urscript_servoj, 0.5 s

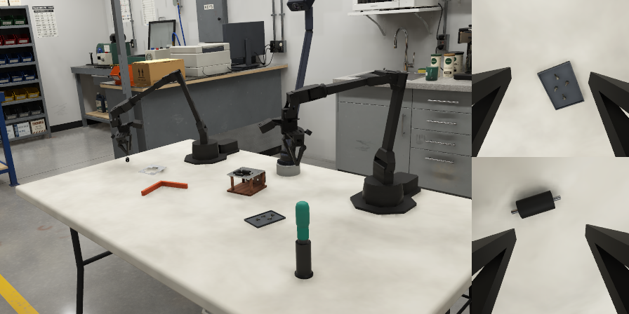R joints -44 18 100 -10 72 3, 309 -760 56, -23 0 -97, -67 -73 16, 56. L joints 37 -10 108 0 81 0, 307 286 187, 1 -1 -100, 60 80 0, 62. Camera 1430 1217 632, -65 -70 -28, -72 69 -6
servoj([-0.7755, 0.3155, 1.7438, -0.1698, 1.2547, 0.0482]) # right
rq_move(40) # right
servoj([0.6379, -0.1675, 1.8820, 0.0026, 1.4152, -0.0079]) # left
rq_move(15) # left

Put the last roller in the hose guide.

servoj([-0.8243, 0.3432, 1.7248, -0.0428, 1.2129, -0.2493]) # right
